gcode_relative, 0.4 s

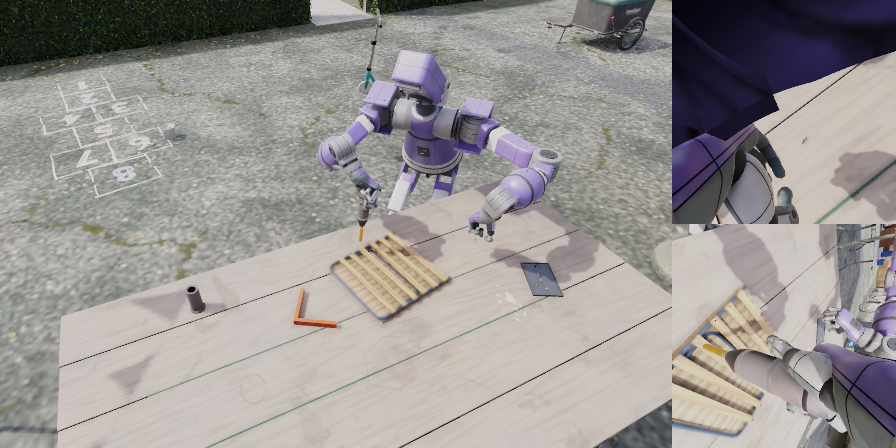R 656 -26 222, 74 25 -63, -56 75 -36, 0, tips 70 93 79, 21 38 85, 5 39 74, -12 43 47. L 471 336 94, 12 22 -97, 70 67 24, 5, tips 17 -33 107, 18 -61 108, 6 -43 74, -10 -40 66. Base. Camera 1641 343 1063, -69 -33 -64, -42 91 -1

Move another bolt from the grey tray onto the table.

T2 G91 G1 X17.7 Y41.2 Z-0.1 A3.6 B0.5 C-25.9 S4.5
